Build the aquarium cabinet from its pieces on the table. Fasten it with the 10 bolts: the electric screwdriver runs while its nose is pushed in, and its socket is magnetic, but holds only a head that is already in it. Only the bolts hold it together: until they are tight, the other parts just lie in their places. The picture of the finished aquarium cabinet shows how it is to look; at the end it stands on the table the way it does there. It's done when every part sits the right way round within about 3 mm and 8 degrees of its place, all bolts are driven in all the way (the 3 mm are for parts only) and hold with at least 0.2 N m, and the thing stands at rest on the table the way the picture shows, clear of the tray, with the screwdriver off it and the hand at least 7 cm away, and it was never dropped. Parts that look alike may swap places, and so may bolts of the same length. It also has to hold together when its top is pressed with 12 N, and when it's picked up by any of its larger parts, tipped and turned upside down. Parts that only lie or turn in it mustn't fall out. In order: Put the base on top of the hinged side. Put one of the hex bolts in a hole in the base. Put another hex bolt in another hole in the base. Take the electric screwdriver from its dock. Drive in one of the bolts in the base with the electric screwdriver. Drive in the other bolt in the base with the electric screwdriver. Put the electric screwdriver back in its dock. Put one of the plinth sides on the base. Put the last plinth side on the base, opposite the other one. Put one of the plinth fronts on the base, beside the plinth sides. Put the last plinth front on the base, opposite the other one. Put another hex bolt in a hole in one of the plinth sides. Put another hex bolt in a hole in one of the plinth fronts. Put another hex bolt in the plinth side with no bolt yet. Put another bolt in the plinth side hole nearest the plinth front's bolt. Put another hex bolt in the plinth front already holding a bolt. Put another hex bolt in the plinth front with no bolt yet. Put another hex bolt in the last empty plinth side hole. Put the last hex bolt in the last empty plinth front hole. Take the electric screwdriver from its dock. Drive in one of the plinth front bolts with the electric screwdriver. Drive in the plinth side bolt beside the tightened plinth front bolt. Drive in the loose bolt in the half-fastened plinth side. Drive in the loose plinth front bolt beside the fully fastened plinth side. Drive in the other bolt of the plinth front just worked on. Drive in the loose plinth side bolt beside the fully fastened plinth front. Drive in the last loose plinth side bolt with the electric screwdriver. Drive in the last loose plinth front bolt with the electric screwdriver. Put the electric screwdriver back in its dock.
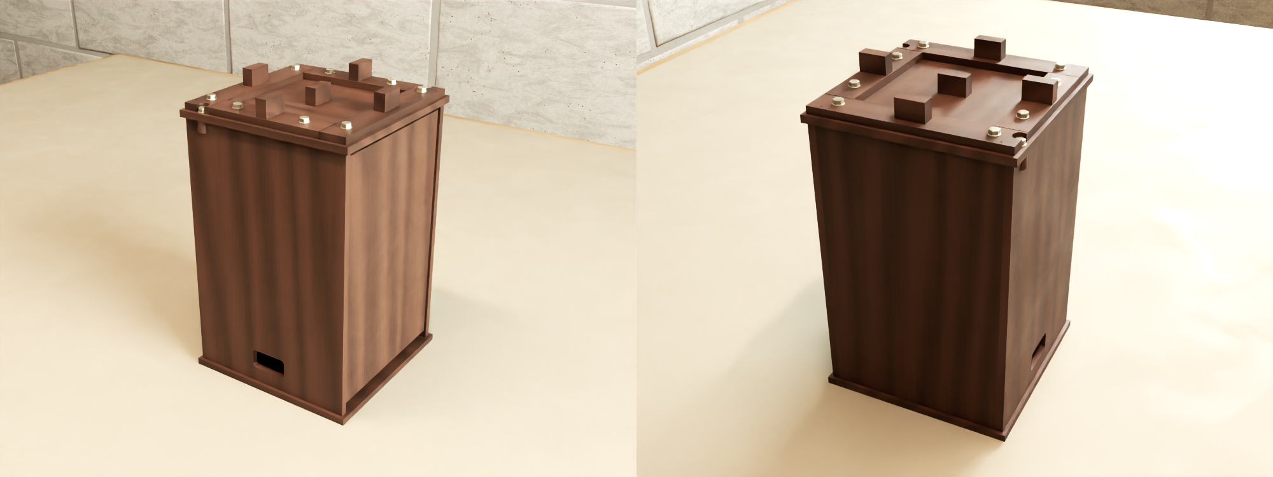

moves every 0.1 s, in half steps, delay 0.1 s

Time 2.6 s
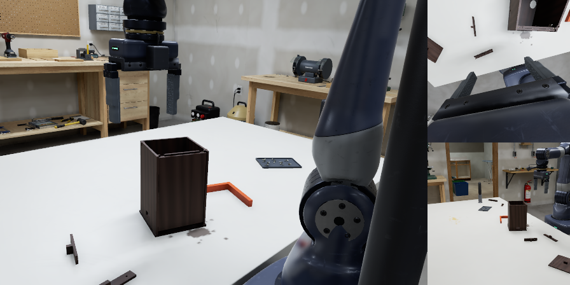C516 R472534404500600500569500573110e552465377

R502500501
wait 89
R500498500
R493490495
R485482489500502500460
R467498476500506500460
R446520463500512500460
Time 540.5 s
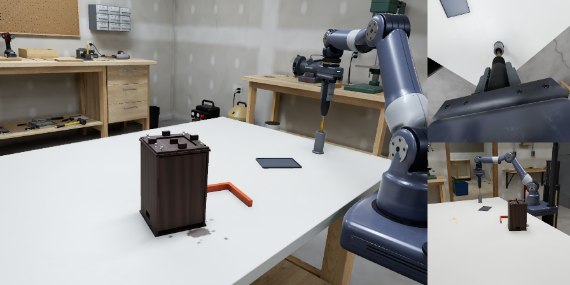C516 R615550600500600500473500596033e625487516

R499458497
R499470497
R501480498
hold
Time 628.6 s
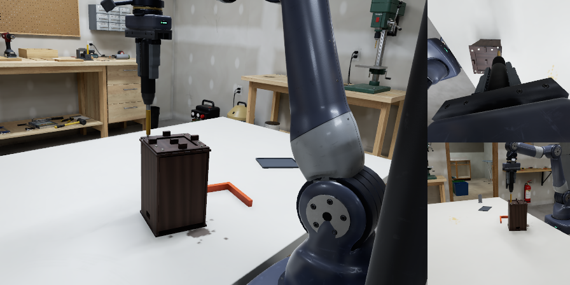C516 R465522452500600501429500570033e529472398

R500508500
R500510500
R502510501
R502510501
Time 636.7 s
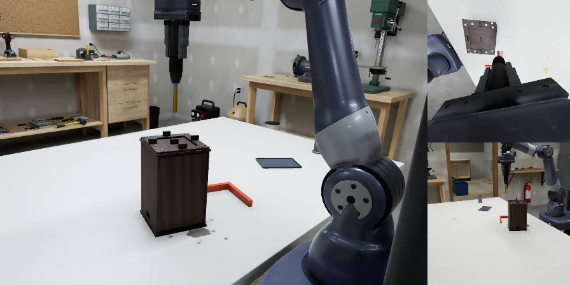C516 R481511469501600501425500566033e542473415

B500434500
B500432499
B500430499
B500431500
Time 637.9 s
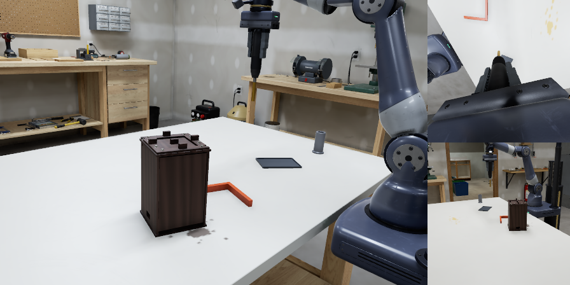C516 R535511528500600501425500566033e596473473

B499481500
B500490500
hold
hold
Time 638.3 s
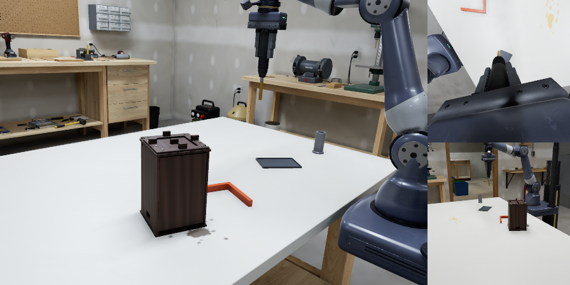C516 R540511533500600501425500566033e603473480

hold
hold
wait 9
R507498503
R518500514
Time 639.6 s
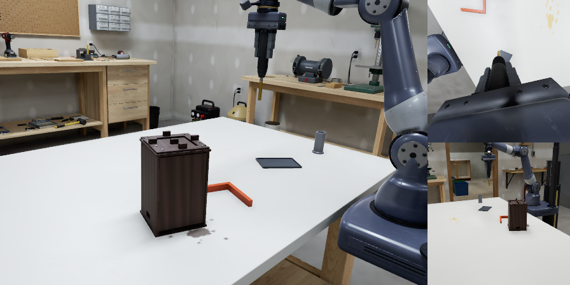C516 R540511532501600501425500566033e602473480

R534504528
R550510540
R563516550
R574522559500502500500
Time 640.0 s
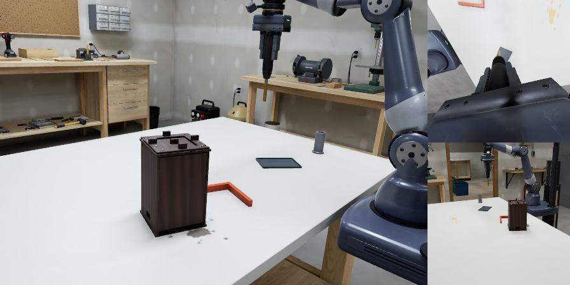C516 R546513538500600500425500566033e605472481

R575524564
R575526564
R575526564500502500500
R573528563
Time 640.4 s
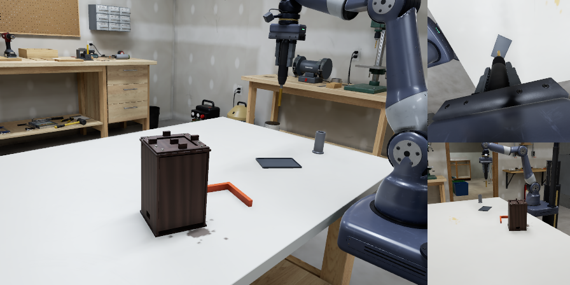C516 R561518551500600500426500567033e611472484

R572528565
R570524564503502499500
R571522562
R571524558500502500500
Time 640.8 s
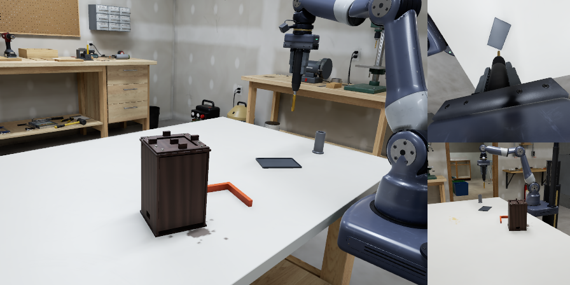C516 R577525566500600500427500568033e614473490

R573524558
R573524558500502500500
R576526560
R577528558
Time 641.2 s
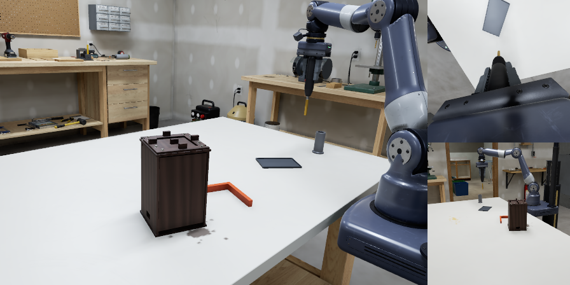C516 R592531579500600500428500569033e617476498

R576530560500502500500
R570534559
R562536554501502498500
R550534540
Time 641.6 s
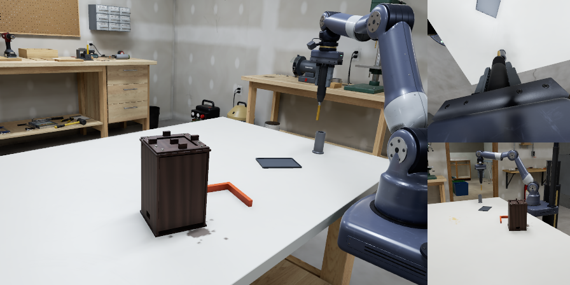C516 R608538592500600499428500570033e622482509

R536530527
R520526515
R508518506
R502508501
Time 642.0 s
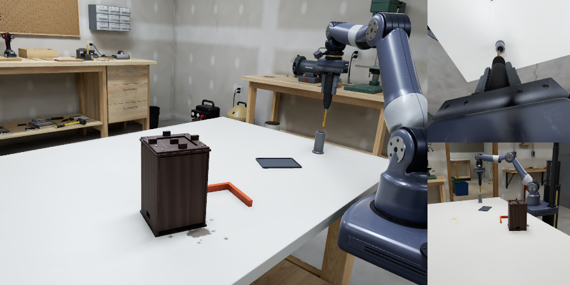C516 R617546599500600500429500570033e625487515

hold
hold
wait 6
R499498497
R496508500
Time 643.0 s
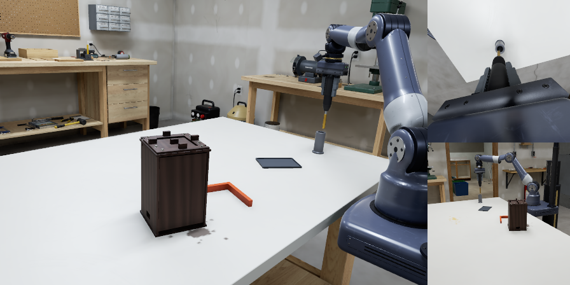C516 R617547599500600500429501570033e625487515

R493520501
R493532501499500502500
R496540498
R498550499
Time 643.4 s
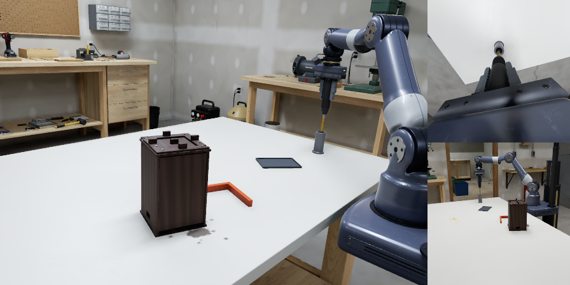C516 R615552600500600500429500570033e624488516

R499554497
R501552498
R501544498
R501536498
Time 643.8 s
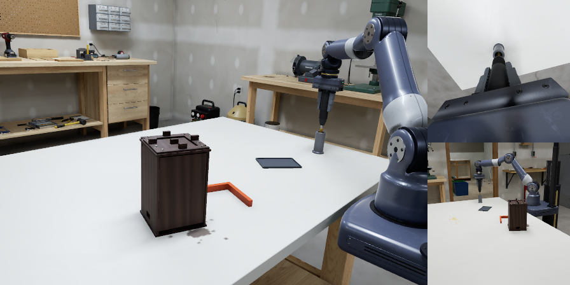C516 R615564600500600499429500570033e624489518

R501526498
R502518496
R502510496
R499502497
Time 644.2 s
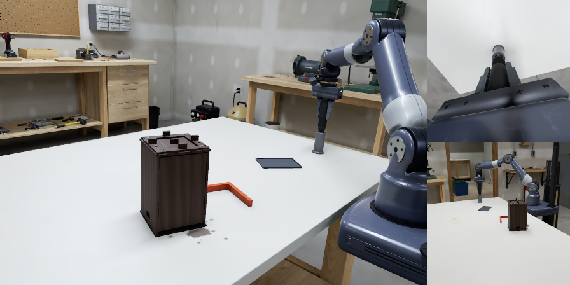C516 R615571600500600499429500570033e624490519

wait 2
R501496498
hold
R501498498502500501519
hold
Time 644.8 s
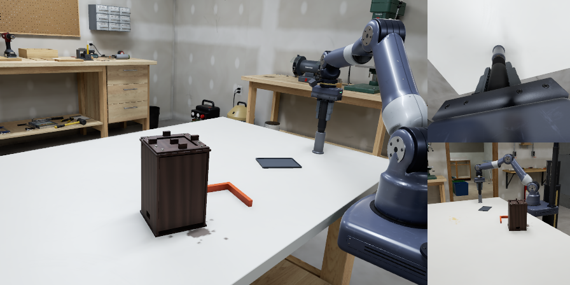C516 R615571600500600499429500570033e624490519

hold
R501500498
hold
hold
hold
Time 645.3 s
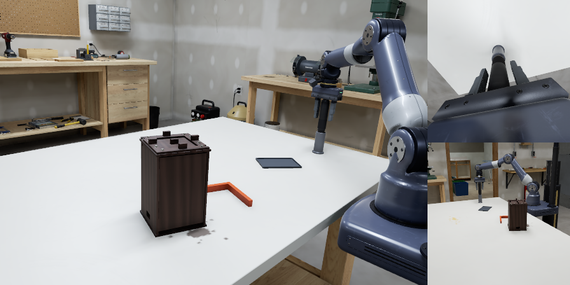C516 R615571600499600500429499570052e624490519

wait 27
R501492498
R501478498
R502458501
R503440499
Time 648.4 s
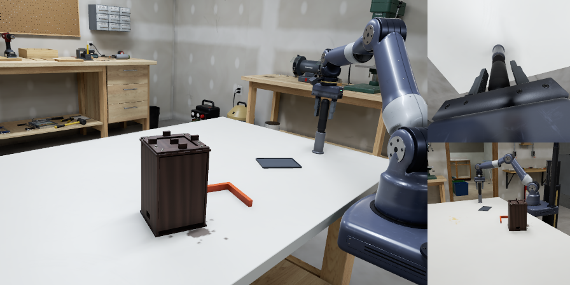C516 R615568600499600500429499570052e624489518

R501426498
R501414498
R501416498
R501426498
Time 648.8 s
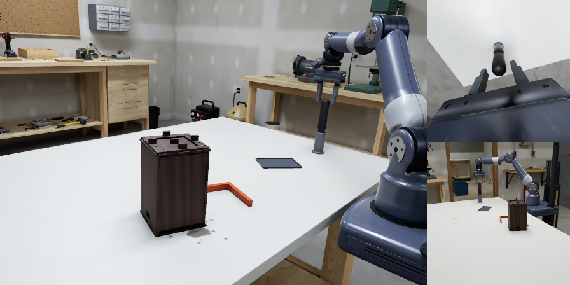C516 R615552600499600500429499570052e624487516

R499442497
R499460497
R501474498
hold
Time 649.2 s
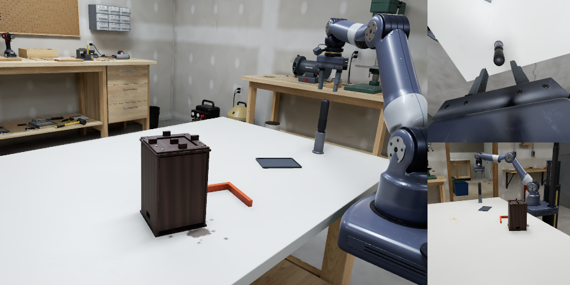C516 R615541600499600500429499570052e624487516

hold
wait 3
R499498497
hold
hold
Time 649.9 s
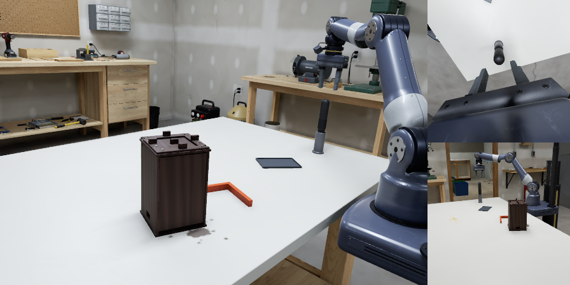C516 R615540600499600500429499570052e624487516

hold
hold
hold
hold
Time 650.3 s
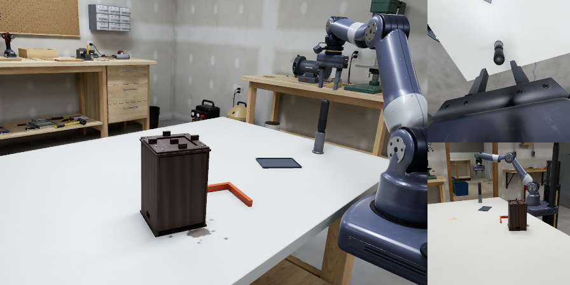C516 R615540600499600500429499570052e624487516

hold
hold
hold
hold
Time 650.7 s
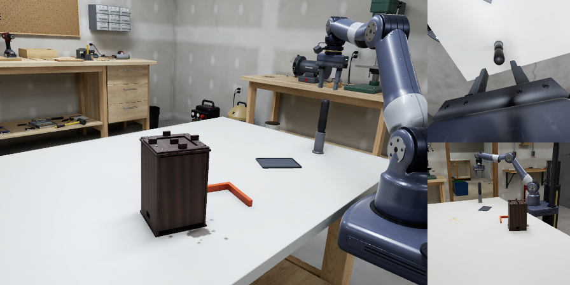C516 R615540600499600500429499570052e624487516

done
